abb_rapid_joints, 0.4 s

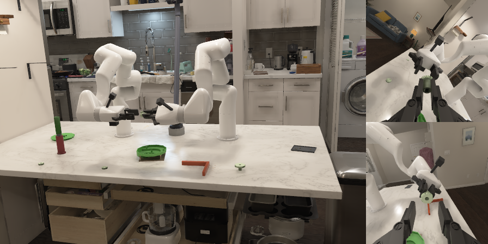R joints 48 31 -50 120 107 106 -129, 540 -47 249, 0 100 0, 99 0 -15, 44. L joints 31 23 -28 119 100 95 -99, 541 39 251, 0 -100 0, -77 0 64, 14. Camera 2055 645 603, -93 -27 -24, -27 96 -5
T_ROB_R: MoveAbsJ [48.4,30.5,-49.9,119.7,107.1,106.0,-128.7], vmax, fine, tool0;
T_ROB_R: g_MoveTo 43.6;
T_ROB_L: MoveAbsJ [30.5,23.4,-27.6,119.1,100.4,94.9,-99.2], vmax, fine, tool0;
T_ROB_L: g_MoveTo 13.7;

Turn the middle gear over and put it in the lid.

T_ROB_R: MoveAbsJ [51.0,31.2,-49.2,119.1,110.2,104.2,-128.1], vmax, fine, tool0;
T_ROB_R: g_MoveTo 38.0;
T_ROB_L: g_MoveTo 8.0;
